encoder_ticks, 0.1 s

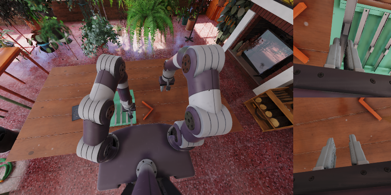R joints 0 4 42 94 0 40 0, 409 -190 1012, -1 0 -100, -1 100 0, 30. L joints -22 45 14 126 -2 -5 23, 319 86 851, 0 0 -100, 0 100 0, 14. Torso joints 758. Base. Camera 8 -9 1616, 49 -6 -87, -12 -99 0
2050,2097,2526,3122,2048,2498,2044,30,1802,2557,2203,3484,2030,1996,2310,14,758,0,0,2048

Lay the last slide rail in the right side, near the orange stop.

2050,2098,2525,3121,2048,2498,2044,30,1824,2595,2173,3428,2007,2044,2312,10,758,0,0,2048
